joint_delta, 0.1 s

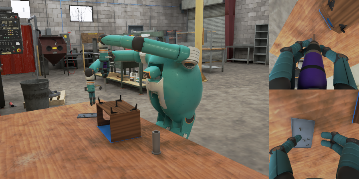R joints 72 75 -79 96 -84 62 139, 467 -319 857, 5 17 -98, 25 95 18, 51, tips 0 -44 144, 12 24 131, -12 24 131. L joints 120 3 -73 52 -74 93 115, 407 -203 1091, 1 -4 -100, 77 64 -1, 21, tips 0 19 144, 12 -19 146, -12 -17 146. Torso joints 485. Base. Camera 1099 1338 1319, -51 -84 -20, -85 52 -3

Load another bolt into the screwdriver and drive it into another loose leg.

R500500500500501501500495t500493501i500490499m500490499 L501500501500500501500486t500471485i500525489m500521490 B500500500
